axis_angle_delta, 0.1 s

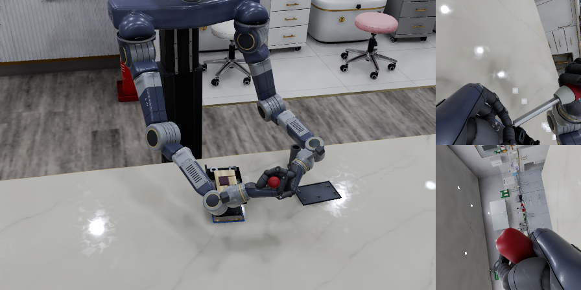R 615 80 272, -24 66 71, 74 60 -30, 0, tips 35 62 103, 20 35 71, 5 36 68, -9 32 63, -22 31 60. L 520 89 113, -9 -99 8, -76 12 64, 0, tips 18 -39 106, 19 -54 108, 7 -45 63, -10 -43 56, -22 -42 51. Base. Camera 1620 -558 1149, -76 32 -57, 38 93 2

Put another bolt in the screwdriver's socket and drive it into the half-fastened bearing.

right position: 0.0 0.0 0.1; rotation: -0.12 -0.99 -0.08 0.4; thumb: -0.1 0.2 -0.1; index: 0.2 1.0 -1.6; middle: 0.0 0.9 -1.2; ring: -0.2 1.2 -0.8; little: 0.0 1.1 -1.2
left position: -0.1 0.0 0.0; gripper: 0.4; thumb: 0.0 0.7 0.0; index: -0.1 -0.8 0.0; middle: 0.0 0.0 0.2; ring: 0.0 0.1 0.1; little: 0.0 0.1 0.1
base: 0.0 0.0 0.0
